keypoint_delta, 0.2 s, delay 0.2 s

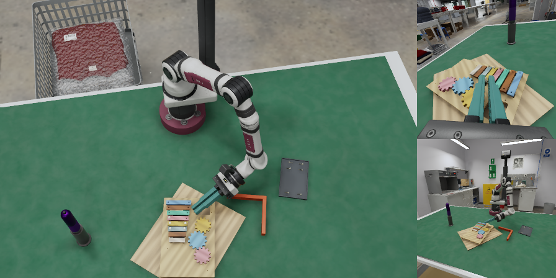R -48 1422 569, -77 34 -54, -48 24 84, 6. Camera 1504, -1 87 50, 100 1 0

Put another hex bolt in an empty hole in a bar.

R469519496503497495504484482
